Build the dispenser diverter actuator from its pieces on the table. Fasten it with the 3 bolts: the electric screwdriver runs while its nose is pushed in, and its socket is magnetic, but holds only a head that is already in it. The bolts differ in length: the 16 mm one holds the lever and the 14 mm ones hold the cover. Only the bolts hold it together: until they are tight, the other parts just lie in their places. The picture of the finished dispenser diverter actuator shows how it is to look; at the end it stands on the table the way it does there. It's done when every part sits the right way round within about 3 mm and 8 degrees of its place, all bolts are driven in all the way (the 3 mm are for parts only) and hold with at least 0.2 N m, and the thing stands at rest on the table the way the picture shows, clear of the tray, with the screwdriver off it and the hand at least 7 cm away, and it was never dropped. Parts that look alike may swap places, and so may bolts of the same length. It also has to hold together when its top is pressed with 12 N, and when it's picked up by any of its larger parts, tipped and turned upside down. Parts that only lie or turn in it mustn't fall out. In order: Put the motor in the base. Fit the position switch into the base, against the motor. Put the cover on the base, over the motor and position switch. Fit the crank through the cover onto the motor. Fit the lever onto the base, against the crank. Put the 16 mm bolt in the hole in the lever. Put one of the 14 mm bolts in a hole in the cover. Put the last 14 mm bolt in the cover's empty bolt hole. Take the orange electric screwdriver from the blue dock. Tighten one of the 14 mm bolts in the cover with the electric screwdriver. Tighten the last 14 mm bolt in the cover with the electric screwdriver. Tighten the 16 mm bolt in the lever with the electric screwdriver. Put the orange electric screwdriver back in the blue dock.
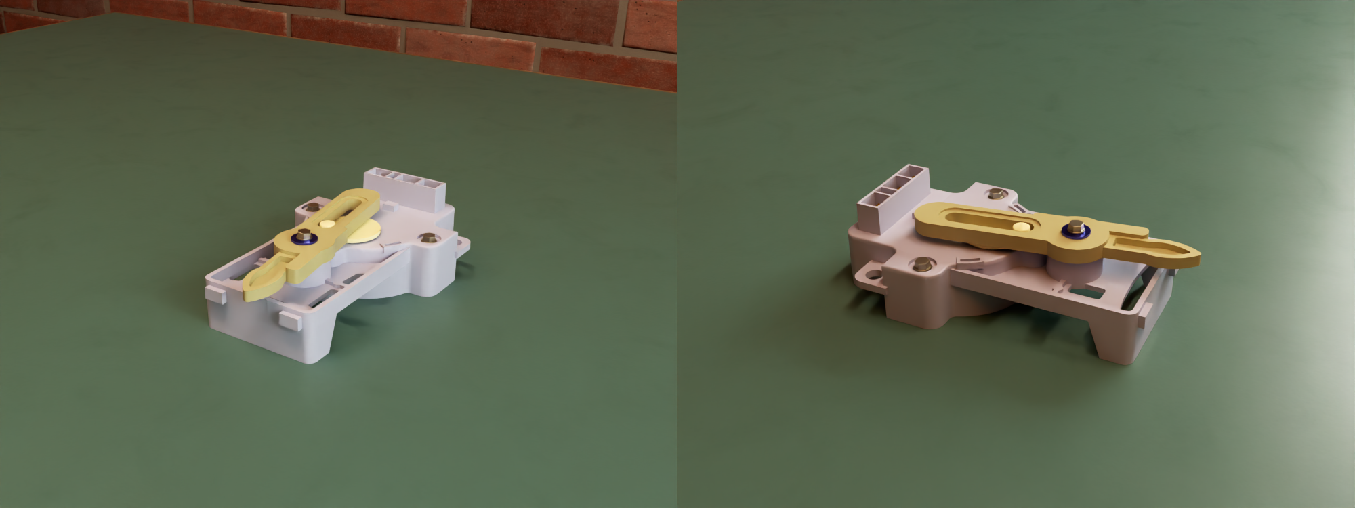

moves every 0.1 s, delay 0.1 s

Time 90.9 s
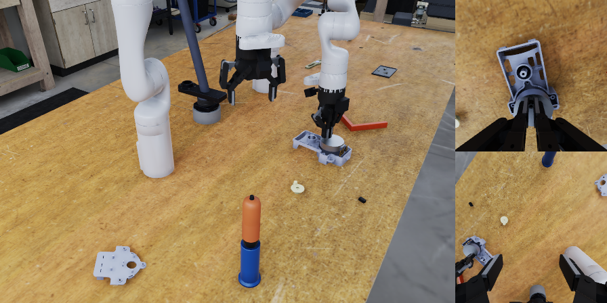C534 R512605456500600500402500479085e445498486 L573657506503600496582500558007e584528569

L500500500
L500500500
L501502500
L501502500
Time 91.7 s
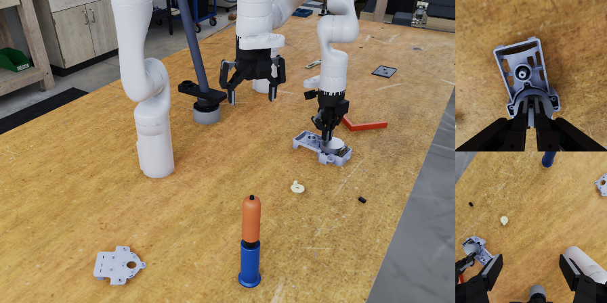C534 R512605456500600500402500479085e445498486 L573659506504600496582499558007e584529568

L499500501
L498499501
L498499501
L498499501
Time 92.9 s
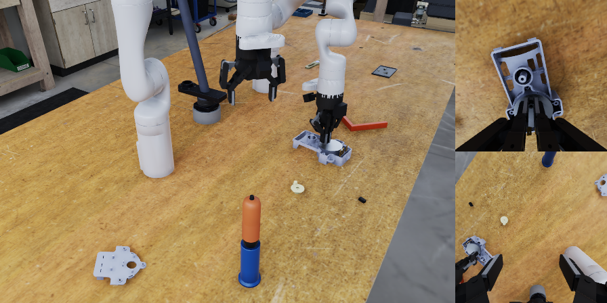C534 R512605456500600500402500479085e445498486 L572662506504600496582500557007e584530567

L500500500500497500500
hold
L500500500500500500500
L500499500500502499500
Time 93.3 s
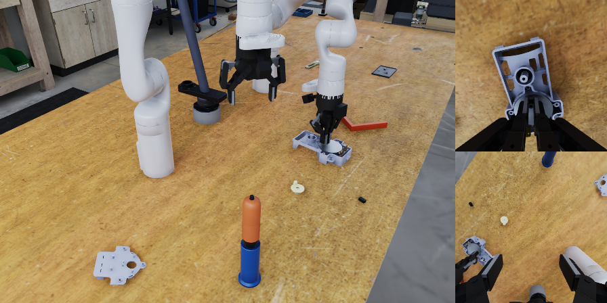C534 R512605456500600500402500479085e445498486 L572662506503600496580500560007e584530566

L500500500500502499500
L500500500500502500500
hold
hold
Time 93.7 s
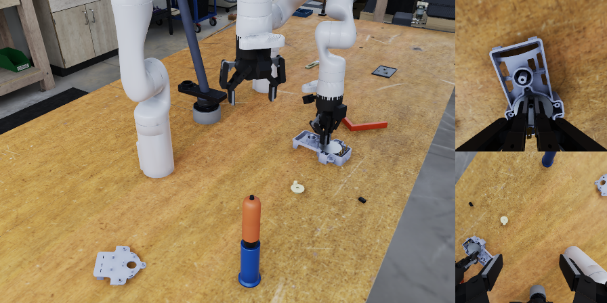C534 R512605456500600500402500479085e445498486 L572663507503600496582499557007e584531566

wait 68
L500500500
L501501500
L501502500
hold
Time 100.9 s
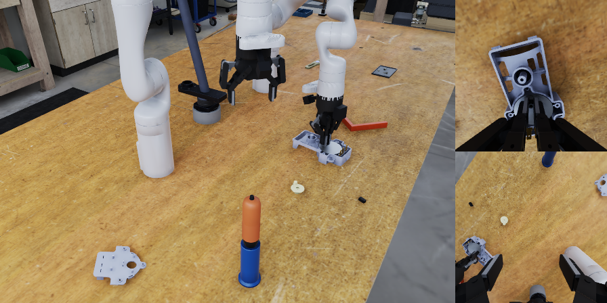C534 R512605456500600500402500479085e445498486 L572664506503600496582499557007e585531566

L500501500501500501500
L500501500502500502500
L500501500503500502500
L500501499502500502500
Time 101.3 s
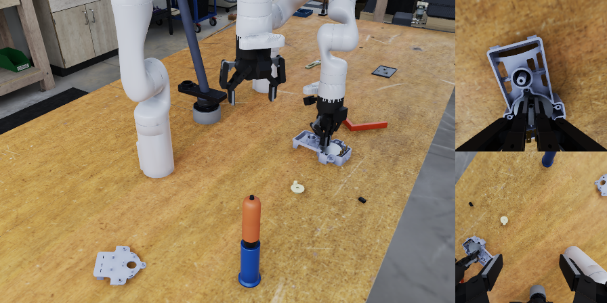C534 R512605456500600500402500479085e445498486 L572665506502600498582500557007e586532565

L499502500
hold
L499501501
L499500501501500500500
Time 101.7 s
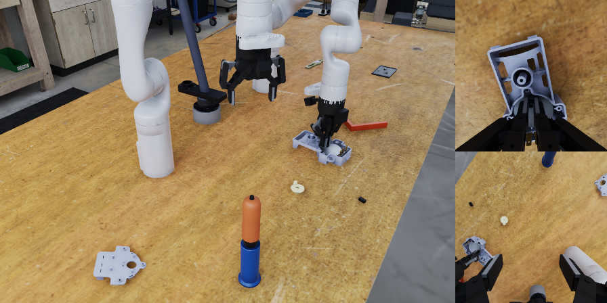C534 R512605456500600500402500479085e445498486 L572665506500600499582500557007e587534564

hold
hold
L499500502
hold
hold
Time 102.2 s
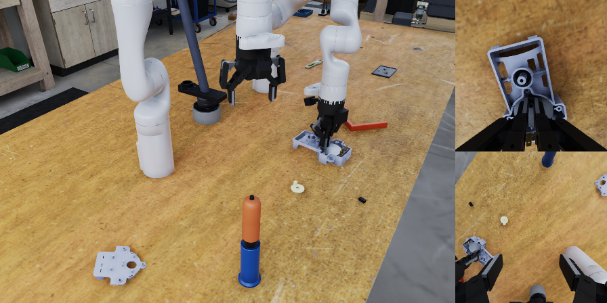C534 R512605456500600500402500479085e445498486 L572665506500600500582500558007e587534564

hold
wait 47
L499501501500500501514
L499501501500500501504
hold
